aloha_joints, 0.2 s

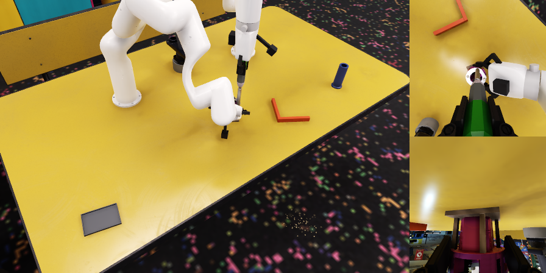R joints 35 33 -19 113 58 78 29, 417 -37 811, -53 59 -61, -74 -67 0, 71. L joints 35 6 8 105 0 69 79, 435 -13 1018, 0 -1 -100, 58 -81 1, 28. Camera 1148 -681 1674, -56 40 -73, 57 82 1
[0.612, 0.102, 0.133, 1.834, -0.009, 1.196, 1.373, 0.31, 0.615, 0.582, -0.323, 1.970, 1.012, 1.362, 0.508, 0.80]

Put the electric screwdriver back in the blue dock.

[0.612, 0.102, 0.133, 1.843, -0.010, 1.189, 1.373, 0.00, 0.617, 0.583, -0.323, 1.971, 1.013, 1.359, 0.511, 0.69]
